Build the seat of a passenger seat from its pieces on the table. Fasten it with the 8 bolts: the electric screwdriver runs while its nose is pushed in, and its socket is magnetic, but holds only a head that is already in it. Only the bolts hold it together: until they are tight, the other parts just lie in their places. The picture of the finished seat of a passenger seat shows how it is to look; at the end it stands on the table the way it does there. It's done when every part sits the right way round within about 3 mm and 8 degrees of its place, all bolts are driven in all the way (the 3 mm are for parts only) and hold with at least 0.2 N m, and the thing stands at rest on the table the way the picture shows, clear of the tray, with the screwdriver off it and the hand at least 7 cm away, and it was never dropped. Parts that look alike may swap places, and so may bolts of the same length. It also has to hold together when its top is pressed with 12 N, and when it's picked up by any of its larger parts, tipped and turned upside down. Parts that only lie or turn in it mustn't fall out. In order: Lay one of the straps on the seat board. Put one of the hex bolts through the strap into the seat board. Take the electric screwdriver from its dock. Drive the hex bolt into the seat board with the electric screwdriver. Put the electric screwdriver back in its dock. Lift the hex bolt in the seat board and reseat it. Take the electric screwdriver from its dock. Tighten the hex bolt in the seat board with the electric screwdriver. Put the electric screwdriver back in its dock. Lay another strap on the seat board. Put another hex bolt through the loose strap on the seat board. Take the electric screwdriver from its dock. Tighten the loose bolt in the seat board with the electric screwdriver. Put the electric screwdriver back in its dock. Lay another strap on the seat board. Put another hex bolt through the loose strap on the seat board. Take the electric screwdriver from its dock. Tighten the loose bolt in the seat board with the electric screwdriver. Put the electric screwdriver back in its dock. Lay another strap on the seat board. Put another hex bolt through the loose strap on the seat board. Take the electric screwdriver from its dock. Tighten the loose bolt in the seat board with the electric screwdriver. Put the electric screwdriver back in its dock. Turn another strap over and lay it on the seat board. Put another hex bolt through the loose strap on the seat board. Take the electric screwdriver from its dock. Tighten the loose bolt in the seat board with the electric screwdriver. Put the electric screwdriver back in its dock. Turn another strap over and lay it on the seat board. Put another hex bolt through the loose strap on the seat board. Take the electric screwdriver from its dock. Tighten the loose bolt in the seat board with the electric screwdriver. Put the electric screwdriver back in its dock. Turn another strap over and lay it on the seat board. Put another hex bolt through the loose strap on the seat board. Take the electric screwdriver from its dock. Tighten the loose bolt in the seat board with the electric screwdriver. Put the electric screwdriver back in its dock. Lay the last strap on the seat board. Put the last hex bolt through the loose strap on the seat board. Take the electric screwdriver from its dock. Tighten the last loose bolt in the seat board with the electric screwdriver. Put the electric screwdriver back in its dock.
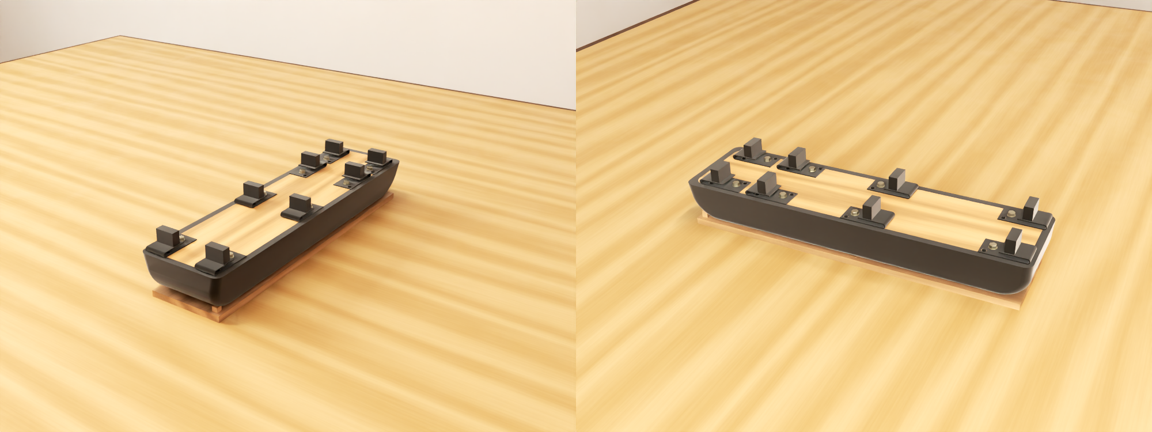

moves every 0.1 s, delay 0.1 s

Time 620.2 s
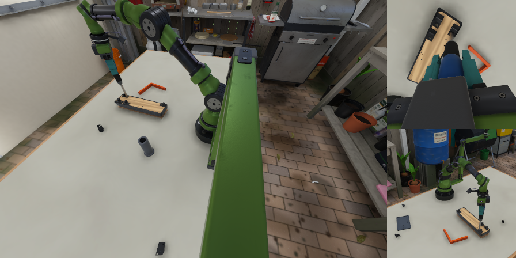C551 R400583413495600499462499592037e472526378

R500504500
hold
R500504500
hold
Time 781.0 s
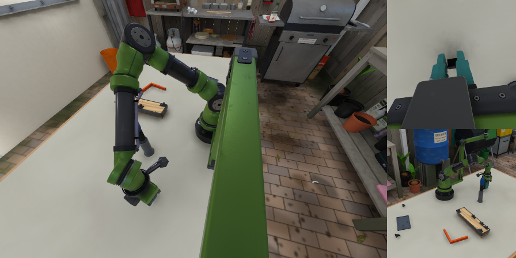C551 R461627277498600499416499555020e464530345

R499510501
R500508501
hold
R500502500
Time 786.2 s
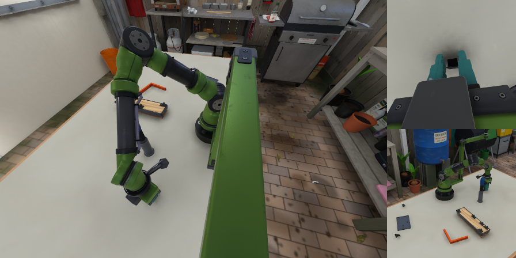C551 R461630277498600499416499555032e463532344

R500500500
hold
R500495500
R500490501
R498486501503500498500
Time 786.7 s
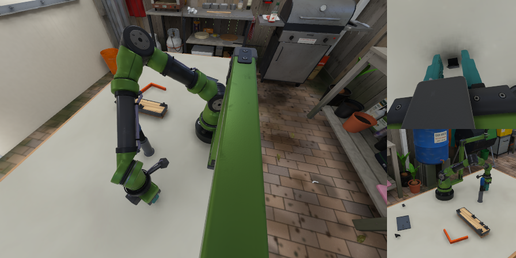C551 R461629277498600498417500555035e463532345

R497484500507500496500e500501495
R496487497513500492500
R496494496520500487500
R497499494524500484500
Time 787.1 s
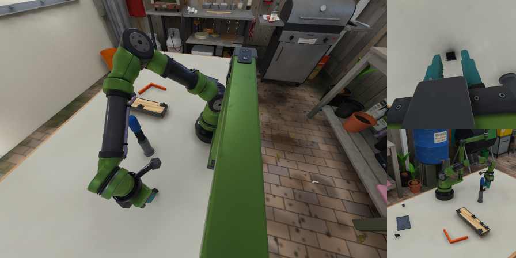C551 R459623276507599512417499555035e464532342

R497501493526500483500
R496502494526500484500
R496503494525500485500
R497505494520500487500
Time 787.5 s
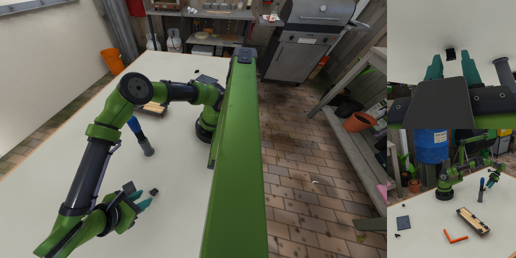C551 R457624274531582548416499555035e464546318

R498508495515500490500
R499509497509500494500
R501509498
R500506500
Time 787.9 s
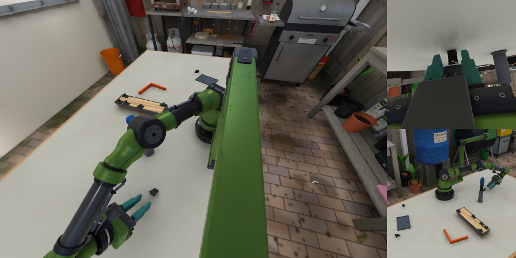C551 R457627272541567562417500555035e471563301

hold
hold
hold
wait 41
R502498503
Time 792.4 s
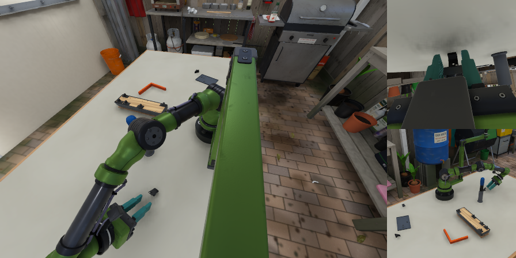C551 R457628272541567562417500555035e471564300

R504495506
R506494510
R509496512
R509501511500500499500e491490514
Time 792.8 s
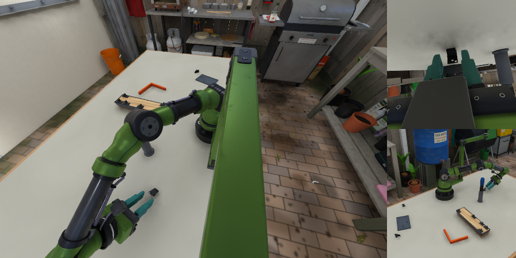C551 R459626275540567562416500555035e469560303

R508506509
R506508508
R505507506
R503504504
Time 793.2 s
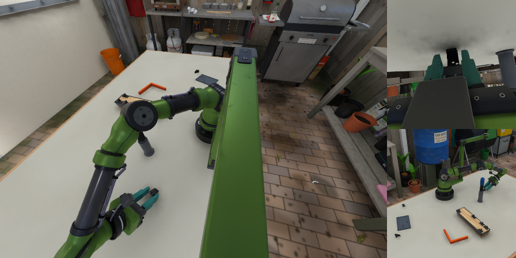C551 R462629279541567562416500555035e466557308

hold
R500500500
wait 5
R500500500500500500466
hold
hold
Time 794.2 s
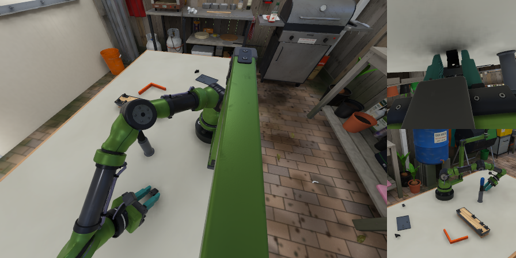C551 R463629279541567562416500555035e465556309

hold
hold
hold
hold
hold
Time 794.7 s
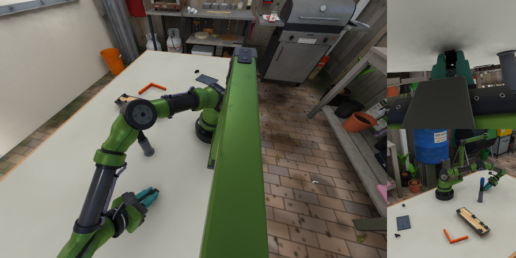C551 R463629279541567562416500555020e465556309

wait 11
R500498500
R499494500
R497489501501501502500
R494487502502502505500
R490488505504505509500
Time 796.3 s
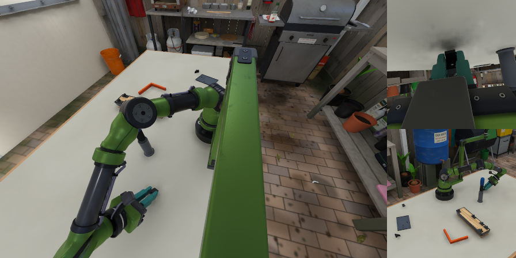C551 R462627280541567562417499556020e466555309

R486490508506508515500
R481492510508511520500
R476493513509514525500e500490508
R472495515509516528500
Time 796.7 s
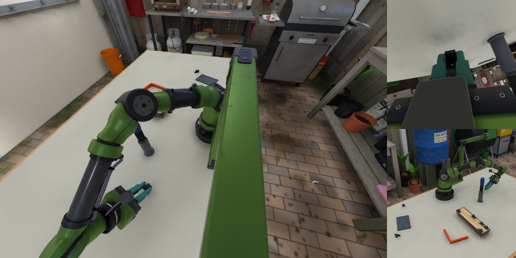C551 R456622283533570564426477564020e467550311

R469497516508517530500
R469498516507517531500
R469498518506517531500
R470499519505517531500
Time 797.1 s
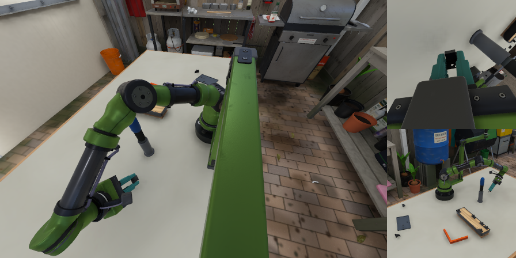C551 R444621290518573566462443573020e467546314

R472500517504518531500e497494510
R473500516502518531500
R472501517501517532500
R470502517500517532500
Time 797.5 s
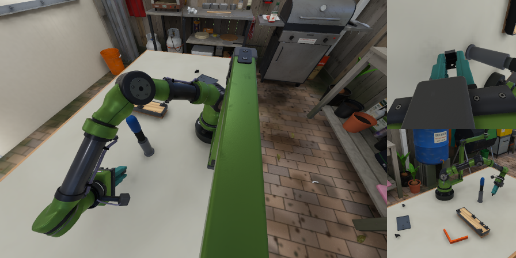C551 R429620299499573568518433572020e466542319

R470502518499517532500
R470503518498517531500e494500510
R470504517496517531500
R473505515496515529500
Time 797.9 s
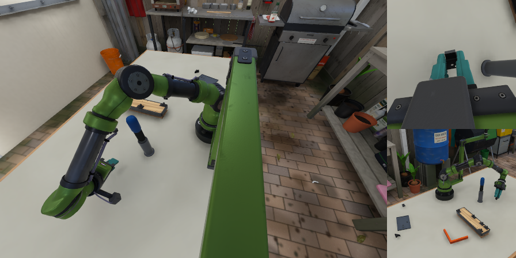C551 R416622306483570569564454562020e463542323

R477505512496512525500
R482505509496510520500
R487504507496508516500
R490504505497506513500
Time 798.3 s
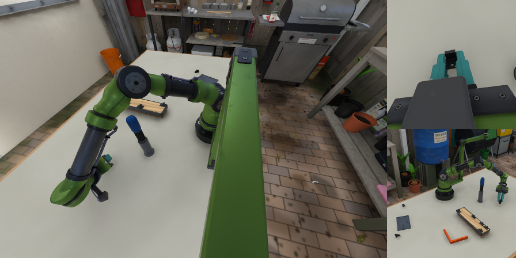C551 R408624311472566570584481552020e462543324

R492505505498505510500
R494507504498504508500
R495508502498502506500
R497509501499501504500
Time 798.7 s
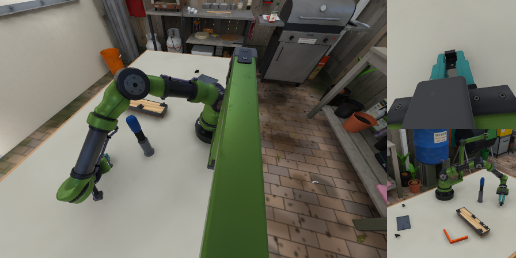C551 R404626313467564569589498545020e461545325

R499509501
R500507500
hold
hold
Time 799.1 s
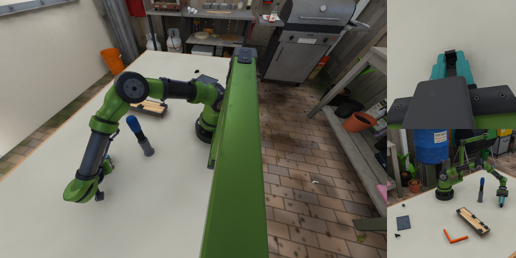C551 R403630314465563569590501544020e460547324

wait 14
R501500500500500500515
hold
hold
hold
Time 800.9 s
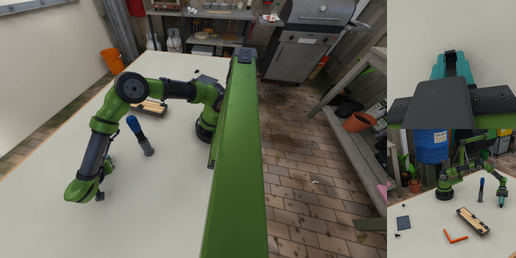C551 R404630314465563569590501544025e460547324

hold
hold
R501498498
R502494496
R503489493498500499500
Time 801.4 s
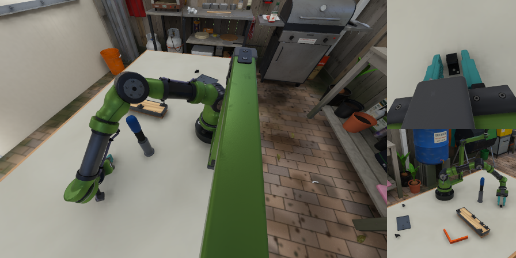C551 R404629313465563569590500544035e460546324

R504484492494500497500
R502481496488500494500e500482524
R498483503481500490500
R495485508475500487500
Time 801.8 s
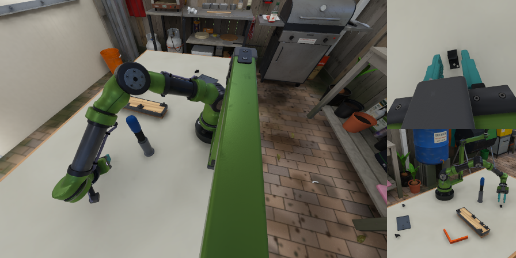C551 R405623311469571563590501544035e461541328

R494485510472500485500
R494485510471500485500
R494487509472500486500
R495492508477500488500
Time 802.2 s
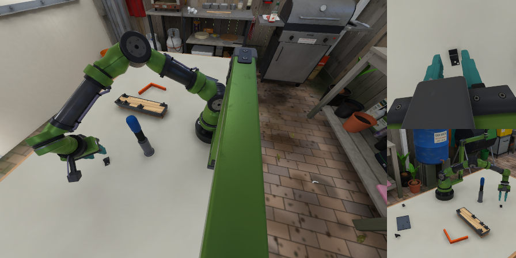C551 R403616315486595529590500544035e461534351

R496497507482500491500
R497502505488500495500
R499506503495500497500e496508512
R501507501
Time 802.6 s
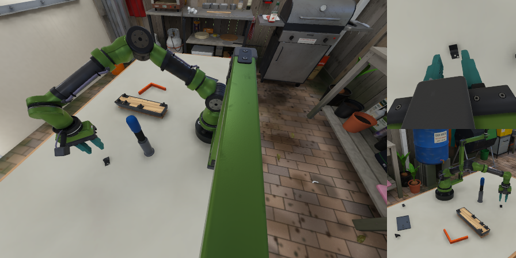C551 R401614318499600501590501544035e460536364

R501504500500500500500
hold
hold
hold
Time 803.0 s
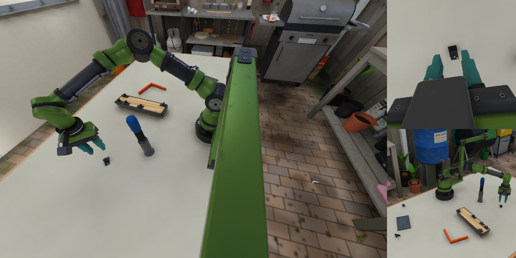C551 R401616318500600500589500545035e459538366

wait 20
R500501500
R500503499
R502508497
R504515493500499500500
R504520492500498500500
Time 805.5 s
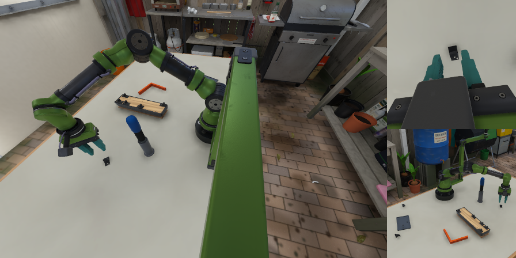C551 R402618317500600500589500545035e459538365

R503519493
R503517495
R501515497
R500514499
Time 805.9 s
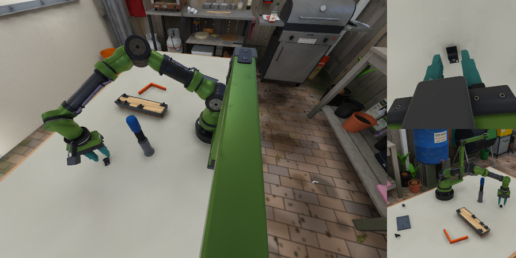C551 R403626314500600500589500546035e456542364

R500511500
R501507500
R500503500
hold
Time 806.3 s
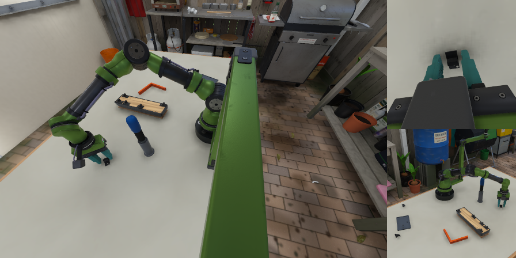C551 R403631314500600500589500546035e455544364

hold
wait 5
R500500500501500500466
hold
hold
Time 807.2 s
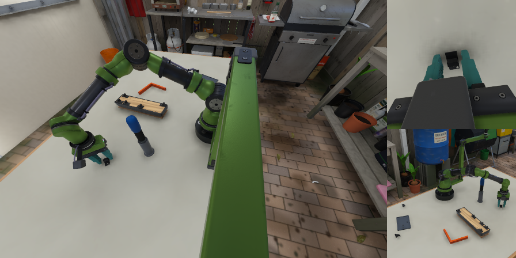C551 R403631314500600501589500546035e455544363

hold
hold
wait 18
R500498500
R500494500
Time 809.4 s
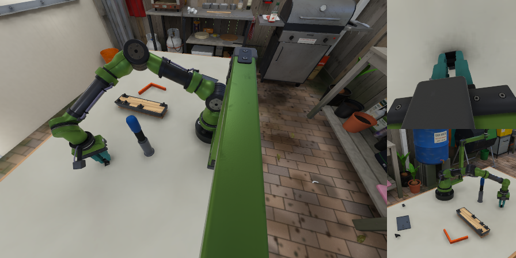C551 R403631314500600501589500546017e455544363

R501489502500501500500
R503486507500505500500e505493508
R505487512500509500500
R506488517500513500500
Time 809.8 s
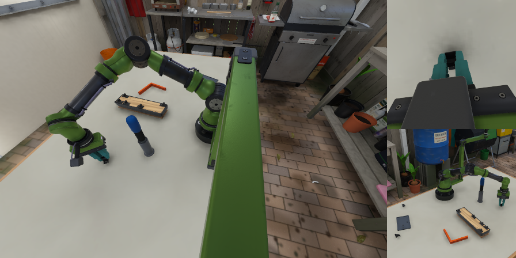C551 R404627315500600501590500543017e457541365

R508489522500518500500
R511490527499522500500
R513490532500526500500
R515489537500529499500e521482522
